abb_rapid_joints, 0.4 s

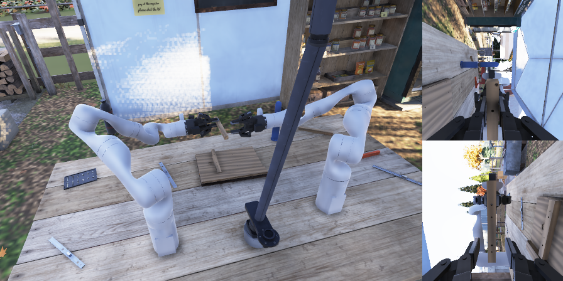R joints -45 85 -63 110 -39 36 50, 466 -68 950, 0 100 0, 0 0 -100, 44. L joints -31 79 -54 98 -55 46 57, 535 20 953, 1 -100 1, 0 1 100, 18. Camera -545 268 1596, 81 -17 -56, -24 -97 -5
T_ROB_R: MoveAbsJ [-45.3,85.4,-63.2,110.5,-38.9,36.0,50.2], vmax, fine, tool0;
T_ROB_R: g_MoveTo 43.8;
T_ROB_L: MoveAbsJ [-31.4,78.8,-54.2,98.2,-55.0,45.7,56.9], vmax, fine, tool0;
T_ROB_L: g_MoveTo 17.8;

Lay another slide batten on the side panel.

T_ROB_R: MoveAbsJ [-43.4,86.4,-64.5,110.8,-40.0,33.1,51.1], vmax, fine, tool0;
T_ROB_L: g_MoveTo 0.5;
